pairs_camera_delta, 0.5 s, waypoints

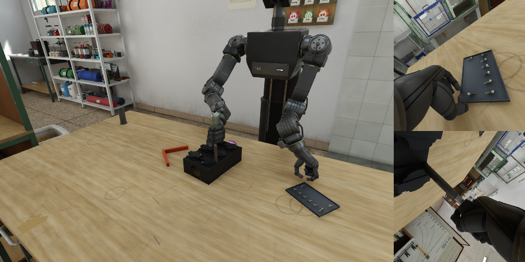R 31 36 850, -76 39 -52, 65 43 -63, 0, tips 30 55 85, 16 28 62, 5 26 63, -7 23 60, -17 23 59. L 403 183 872, -8 96 27, -79 -23 57, 4, tips 15 -28 90, 15 -52 91, 6 -37 63, -9 -34 55, -18 -33 50. Base. Camera 577, -5 -91 -42

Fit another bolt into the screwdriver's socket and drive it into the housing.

R: position x=+1 y=+1 z=+1 rotation rx=-0.1 ry=+0.0 rz=+0.4 thumb thumb_x=-3 thumb_y=+3 thumb_z=-2 index index_x=+3 index_y=+9 index_z=-17 middle middle_x=+0 middle_y=+12 middle_z=-17 ring ring_x=-1 ring_y=+14 ring_z=-18 little little_x=-1 little_y=+10 little_z=-21 | L: position x=+0 y=+0 z=+0 rotation rx=-0.1 ry=+0.9 rz=+0.0 grip=-1 thumb thumb_x=+0 thumb_y=-1 thumb_z=+0 index index_x=+0 index_y=+1 index_z=+0 middle middle_x=+0 middle_y=+0 middle_z=+0 ring ring_x=+0 ring_y=+0 ring_z=+0 little little_x=+0 little_y=+0 little_z=+0 | base forward=+0 left=+0 turn_left=+0.0
